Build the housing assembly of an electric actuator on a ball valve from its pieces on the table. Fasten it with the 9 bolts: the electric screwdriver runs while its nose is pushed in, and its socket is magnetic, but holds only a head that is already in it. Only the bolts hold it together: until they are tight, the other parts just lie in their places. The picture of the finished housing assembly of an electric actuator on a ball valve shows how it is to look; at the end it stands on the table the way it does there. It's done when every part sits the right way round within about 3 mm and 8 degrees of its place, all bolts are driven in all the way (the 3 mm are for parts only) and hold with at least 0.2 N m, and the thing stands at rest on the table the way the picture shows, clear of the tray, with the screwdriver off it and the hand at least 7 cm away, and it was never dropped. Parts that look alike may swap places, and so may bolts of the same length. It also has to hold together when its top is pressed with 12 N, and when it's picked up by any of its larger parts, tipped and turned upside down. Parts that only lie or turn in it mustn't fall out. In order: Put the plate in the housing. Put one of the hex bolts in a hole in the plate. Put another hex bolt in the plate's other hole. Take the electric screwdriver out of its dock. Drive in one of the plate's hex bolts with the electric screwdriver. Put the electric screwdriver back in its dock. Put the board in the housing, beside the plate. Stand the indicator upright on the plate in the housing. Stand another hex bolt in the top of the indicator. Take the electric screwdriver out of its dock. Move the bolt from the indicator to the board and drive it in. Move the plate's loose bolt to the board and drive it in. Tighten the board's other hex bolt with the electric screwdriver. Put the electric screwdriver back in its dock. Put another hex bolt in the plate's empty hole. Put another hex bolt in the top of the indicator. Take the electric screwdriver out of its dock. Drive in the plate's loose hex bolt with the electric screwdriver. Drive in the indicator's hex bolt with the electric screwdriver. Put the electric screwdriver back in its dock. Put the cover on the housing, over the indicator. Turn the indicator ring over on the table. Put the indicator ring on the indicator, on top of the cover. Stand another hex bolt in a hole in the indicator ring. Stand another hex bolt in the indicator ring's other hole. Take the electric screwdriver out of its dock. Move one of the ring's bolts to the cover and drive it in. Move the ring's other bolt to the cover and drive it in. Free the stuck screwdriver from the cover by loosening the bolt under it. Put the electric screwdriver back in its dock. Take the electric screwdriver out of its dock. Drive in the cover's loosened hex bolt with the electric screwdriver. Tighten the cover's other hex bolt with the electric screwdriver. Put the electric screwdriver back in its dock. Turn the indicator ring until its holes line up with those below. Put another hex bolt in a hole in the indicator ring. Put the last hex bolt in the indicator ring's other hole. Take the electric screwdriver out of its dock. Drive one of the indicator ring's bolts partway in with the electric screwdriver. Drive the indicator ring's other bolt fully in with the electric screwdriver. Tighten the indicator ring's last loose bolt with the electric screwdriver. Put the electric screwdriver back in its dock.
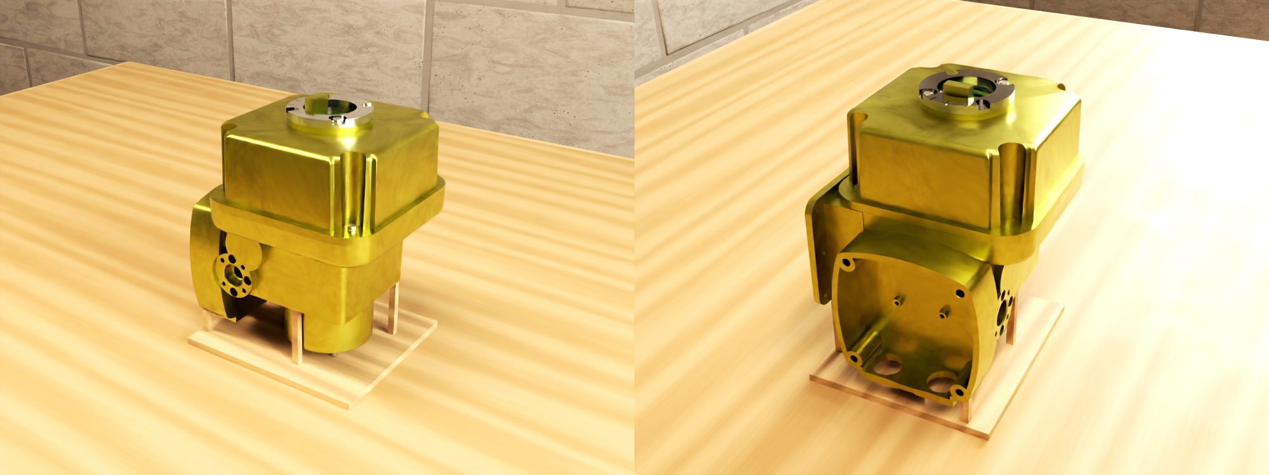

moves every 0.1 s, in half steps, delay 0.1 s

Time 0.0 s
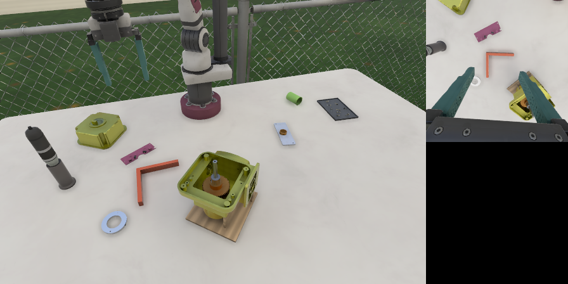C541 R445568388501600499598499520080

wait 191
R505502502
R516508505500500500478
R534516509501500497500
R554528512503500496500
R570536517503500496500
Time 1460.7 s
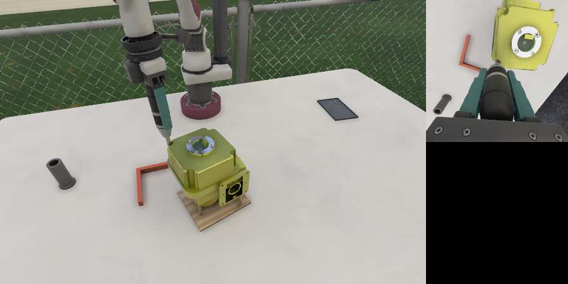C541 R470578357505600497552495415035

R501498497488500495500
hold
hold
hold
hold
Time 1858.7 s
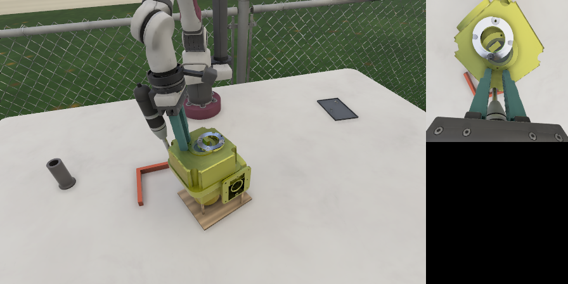C541 R481591354510600498483500401019

hold
hold
hold
hold
R515520503497498470500
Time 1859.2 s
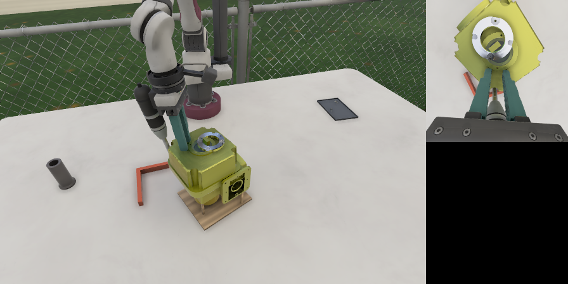C541 R481591354510599498483500401019

R515520503496498468500
hold
hold
R517520502496498468500
hold
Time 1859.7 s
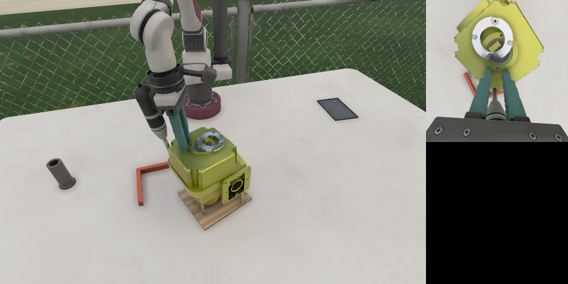C541 R481591354511599498483500402019

hold
hold
hold
hold
R498500501500500500503
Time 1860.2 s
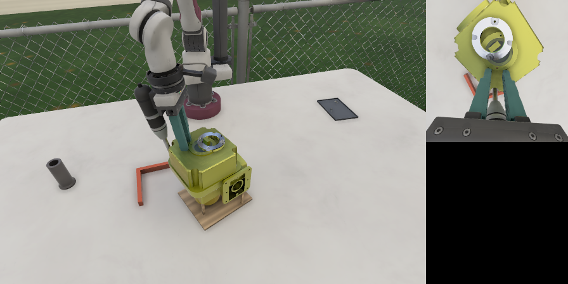C541 R481591354509600498482500402019

hold
hold
hold
R502502499498500483497
hold
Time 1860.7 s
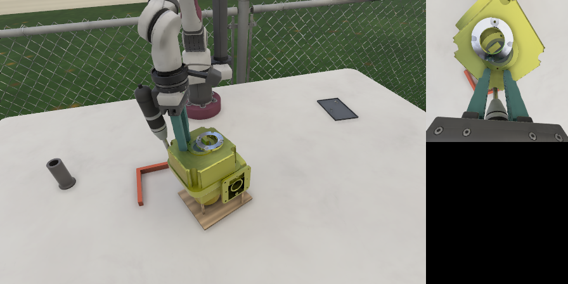C541 R480591354505600498482499402023

hold
hold
hold
hold
hold
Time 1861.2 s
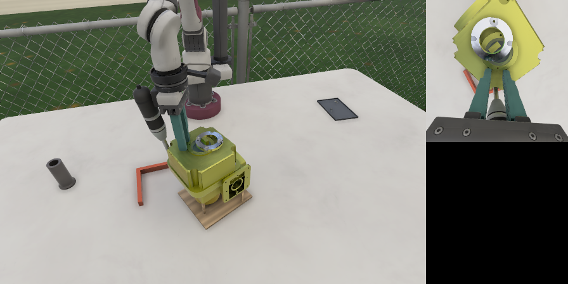C541 R480591354505600498483499402020

hold
hold
hold
hold
hold
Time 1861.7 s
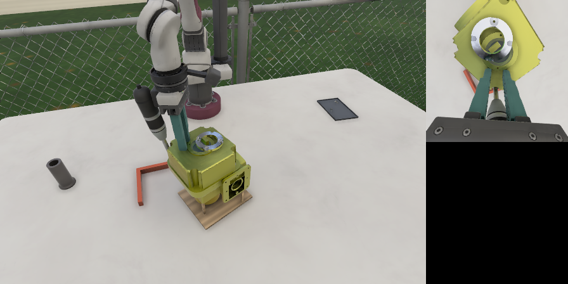C541 R480591354505600498483499402020

hold
hold
hold
hold
hold
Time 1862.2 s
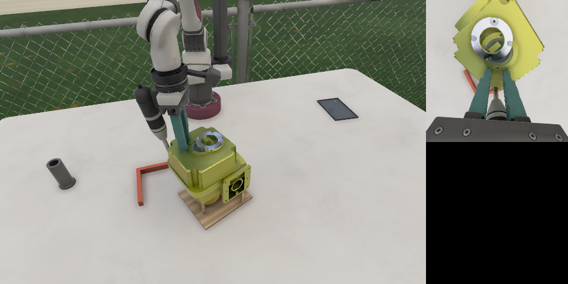C541 R481591354505600498483499402020

hold
hold
hold
hold
hold
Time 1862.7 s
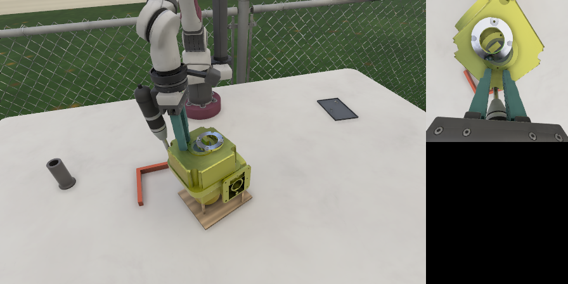C541 R481591354505600498482499402020

hold
hold
hold
hold
hold
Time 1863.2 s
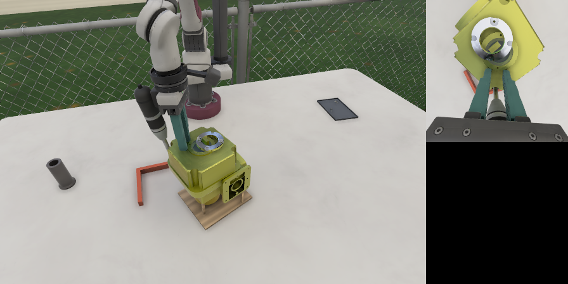C541 R481591354506600498483499402020

hold
hold
hold
hold
hold
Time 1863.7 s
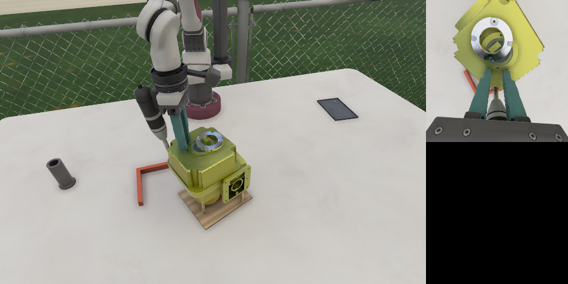C541 R481591354505600498482499402020

hold
hold
hold
hold
hold
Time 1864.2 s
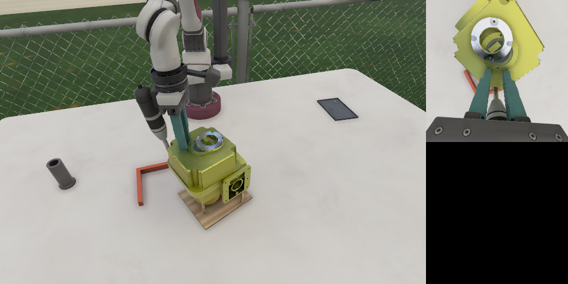C541 R481591354506600498482499402020

hold
hold
hold
hold
hold
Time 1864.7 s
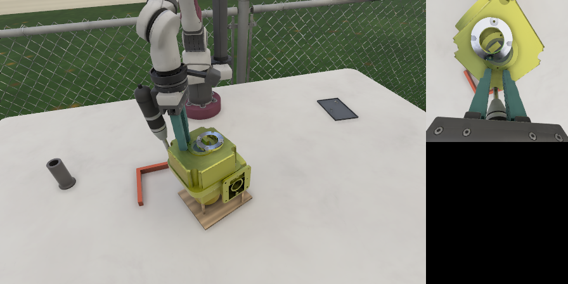C541 R481591354505600498482499402020

hold
hold
hold
hold
hold
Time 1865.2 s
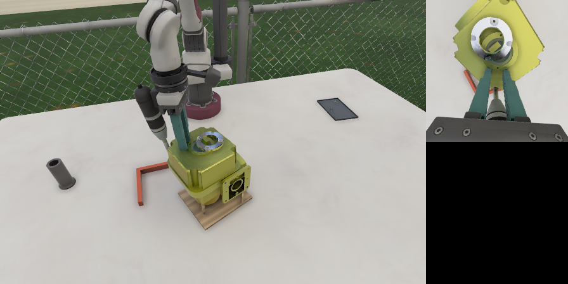C541 R481591354505600498482499402020

hold
hold
hold
hold
hold
